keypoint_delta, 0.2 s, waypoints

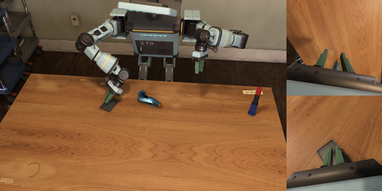R -281 1358 1387, -58 71 -40, -55 1 83, 10. L 294 1124 1382, -4 94 -35, -60 -30 -74, 40. Base. Camera 2157, -2 69 72, 100 3 0

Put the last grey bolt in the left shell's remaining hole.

R498509501500500499500500499 L501500500 B500500500
